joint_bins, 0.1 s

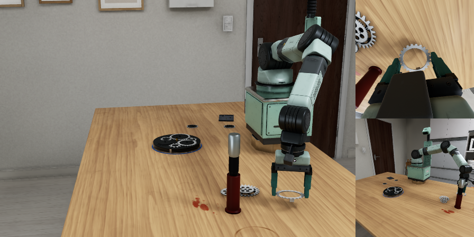R joints -95 73 -36 72 46 50 157, 148 547 50, 1 0 -100, -95 30 -1, 83. Camera 613 1656 594, -11 -96 -26, -99 12 -2

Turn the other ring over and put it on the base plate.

130 116 134 149 131 112 101 217
